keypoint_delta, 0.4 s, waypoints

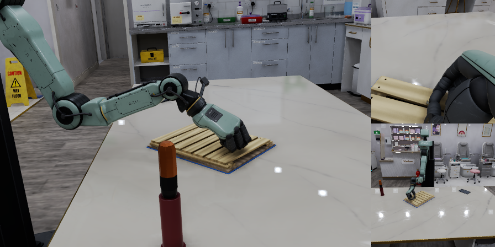R 135 420 1018, 36 88 30, 68 -3 -73, 0, tips 22 48 128, 25 63 130, 8 53 80, -13 50 71. Base. Camera 445, -2 32 95, 100 5 0

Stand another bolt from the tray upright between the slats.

R500502501500500500500500500t501502499i500498499m500499501r500499501 B500500500
